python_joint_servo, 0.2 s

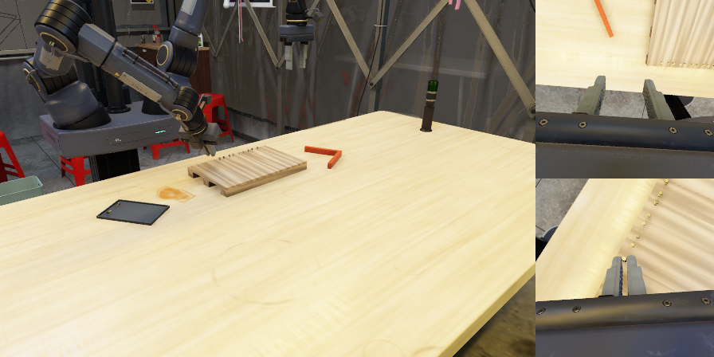R joints -6 67 28 94 -12 37 -88, 369 133 68, -34 51 -79, 83 56 0, 6. L joints 4 12 -25 87 -13 73 -26, 399 451 302, 0 0 -100, 1 -100 0, 48. Torso joints 516. Base. Camera 1380 -455 477, -72 57 -40, 63 78 0
right.servo_j([-0.102, 1.177, 0.487, 1.636, -0.218, 0.652, -1.544])
right.gripper.move(0.006)
left.servo_j([0.074, 0.205, -0.442, 1.513, -0.225, 1.275, -0.447])
left.gripper.move(0.048)
torso.move(0.516)
base.move(0.000, 0.000, 0.000)

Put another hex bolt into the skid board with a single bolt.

right.servo_j([-0.079, 1.224, 0.499, 1.623, -0.214, 0.635, -1.568])
right.gripper.move(0.000)
left.servo_j([0.074, 0.204, -0.442, 1.514, -0.226, 1.274, -0.446])
